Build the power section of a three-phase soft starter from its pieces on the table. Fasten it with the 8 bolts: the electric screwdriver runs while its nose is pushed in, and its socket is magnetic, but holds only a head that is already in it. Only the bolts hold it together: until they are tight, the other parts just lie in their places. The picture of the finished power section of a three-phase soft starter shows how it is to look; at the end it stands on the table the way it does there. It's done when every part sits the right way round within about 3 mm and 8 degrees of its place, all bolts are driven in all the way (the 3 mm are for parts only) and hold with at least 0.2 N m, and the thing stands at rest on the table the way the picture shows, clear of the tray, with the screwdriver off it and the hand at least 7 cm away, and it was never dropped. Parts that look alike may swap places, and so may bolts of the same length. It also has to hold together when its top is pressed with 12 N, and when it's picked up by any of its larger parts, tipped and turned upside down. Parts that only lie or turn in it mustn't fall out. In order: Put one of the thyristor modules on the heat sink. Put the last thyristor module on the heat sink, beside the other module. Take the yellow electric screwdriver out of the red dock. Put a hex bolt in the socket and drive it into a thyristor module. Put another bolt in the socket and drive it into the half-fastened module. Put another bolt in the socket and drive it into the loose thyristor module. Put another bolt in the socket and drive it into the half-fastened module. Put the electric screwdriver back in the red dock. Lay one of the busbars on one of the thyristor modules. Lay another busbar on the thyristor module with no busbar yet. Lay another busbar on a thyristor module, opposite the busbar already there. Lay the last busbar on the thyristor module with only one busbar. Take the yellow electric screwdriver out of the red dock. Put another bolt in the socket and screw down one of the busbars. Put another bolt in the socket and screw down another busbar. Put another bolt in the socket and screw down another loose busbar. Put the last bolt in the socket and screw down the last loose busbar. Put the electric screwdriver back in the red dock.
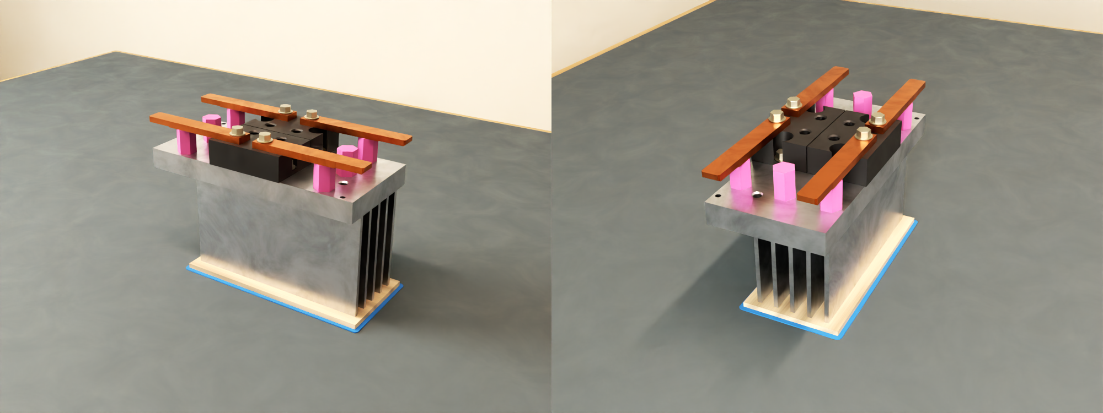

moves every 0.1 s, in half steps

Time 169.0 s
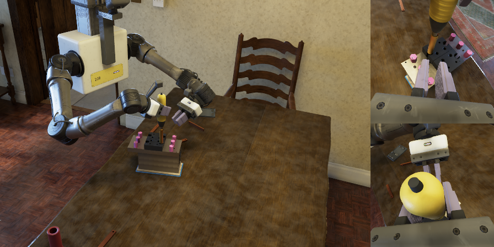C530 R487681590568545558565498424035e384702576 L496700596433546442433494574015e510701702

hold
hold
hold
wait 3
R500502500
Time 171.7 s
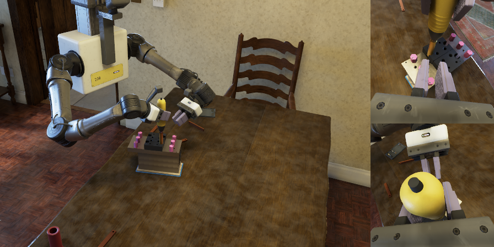C530 R487686590568544558565499424035e382705576 L496700596433546442433494574015e510701702

R502510501
R500510500
R500512500
hold
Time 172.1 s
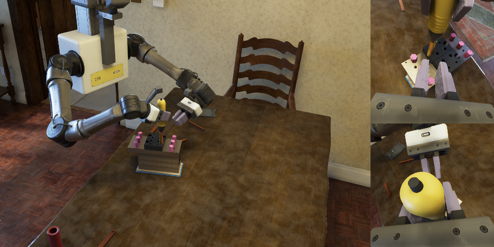C530 R487686590568544558565499424035e382705576 L496700596433546442433494574015e510701702

R501512503
R501512503
hold
R502514501
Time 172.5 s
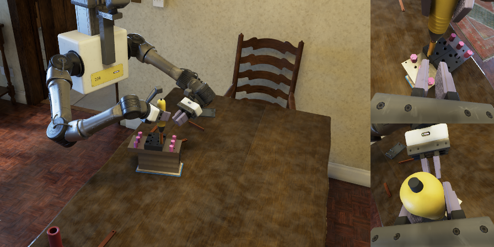C530 R487687590568544558565499424035e382705576 L496700596433546442433494574015e510701702

hold
R502514501
hold
hold
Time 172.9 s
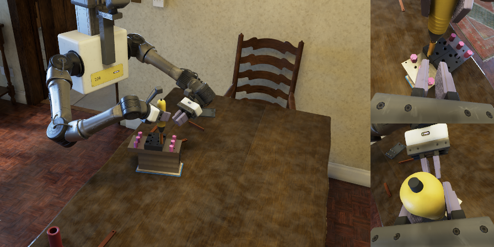C530 R487687590568544558565499424035e382705577 L496700596433546442433494574015e510701702

hold
hold
hold
hold
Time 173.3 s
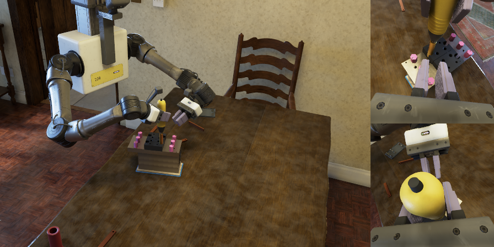C530 R487687590568544558565499424035e382705577 L496700596433546442433494574015e510701702

hold
hold
hold
hold
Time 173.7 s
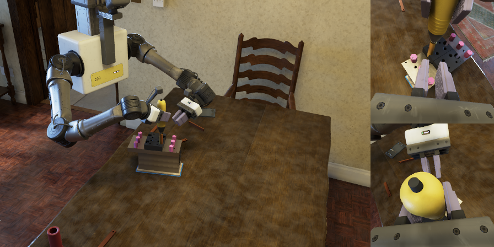C530 R487687590568545558566499425035e382705577 L496700596433546442433494574015e510701702

R500510500
hold
hold
hold
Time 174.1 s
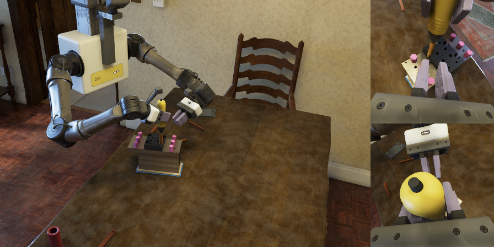C530 R487687590568544558565499424035e382705577 L496700596433546442433494574015e510701702

hold
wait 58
R502508501 L501502503500502500495
R502500501 L503506518499508495500
R501488503 L506512536496516488500
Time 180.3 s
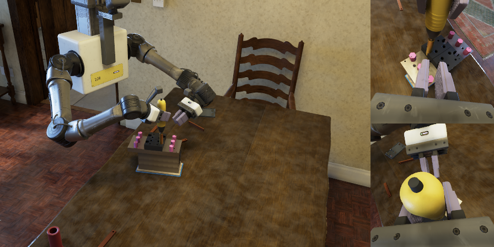C530 R487686590568545558565499424035e382705577 L496701598432548444435497576010e510701703

R501472503 L512520561491524480506
R501456503 L515528579487532476500
R502434504 L520530587486536473500
R503430511 L519532584487536471500e526506558
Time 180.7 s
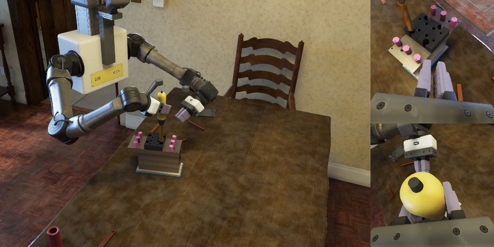C530 R487679591568545558565498424035e384701576 L498705612430554453452512587009e514704713

R503428525 L517526573489532475500
R507430539 L516524563490528478500
R507434546 L517526569490530478500
R506440544 L519528577488534477500
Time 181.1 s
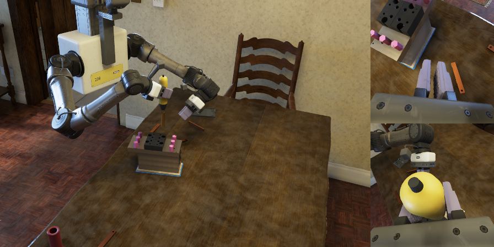C530 R489663599568545558565498424035e389693575 L501711629431564465478527594010e518705723

R503452534 L518526574490532478500
R502466524 L516522563492528479500
R500482512 L516522566490528478500
L518526574487532476500
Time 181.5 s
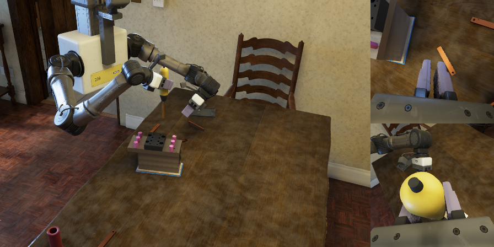C530 R489657604568545558565498424035e392689575 L503715642435571473499535594010e521706734

L518526574488530477500
L516524566490528478500
L519522565490528478500
L521524571490530478500
